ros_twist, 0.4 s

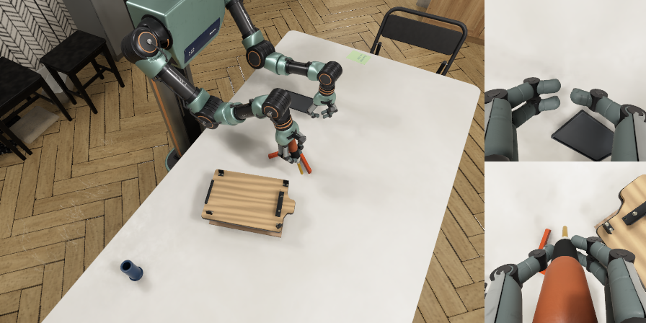R 620 -183 172, 33 5 -94, -26 -96 -14, 19, tips 0 -20 145, 12 15 146, -12 16 146. L 594 136 42, 0 0 -100, -75 -67 0, 11, tips 0 15 130, 12 -13 131, -12 -13 131. Base. Camera 838 -795 1088, -33 45 -83, 85 52 -5

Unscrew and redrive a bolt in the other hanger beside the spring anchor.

right_twist: {linear: {x: 0.083, y: -0.036, z: 0.074}, angular: {x: 0.01, y: 0.10, z: -0.26}}
right_gripper: {position: 0.004}
right_thumb: {thumb_x: 0.000, thumb_y: 0.000, thumb_z: 0.000}
right_index: {index_x: 0.000, index_y: 0.000, index_z: 0.000}
right_middle: {middle_x: 0.000, middle_y: 0.000, middle_z: 0.000}
left_twist: {linear: {x: 0.000, y: 0.000, z: 0.000}, angular: {x: 0.00, y: 0.00, z: 0.00}}
left_gripper: {position: 0.010}
left_thumb: {thumb_x: 0.000, thumb_y: 0.000, thumb_z: 0.000}
left_index: {index_x: 0.000, index_y: 0.000, index_z: 0.000}
left_middle: {middle_x: 0.000, middle_y: 0.000, middle_z: 0.000}
cmd_vel: {linear: {x: 0.000, y: 0.000}, angular: {z: 0.000}}
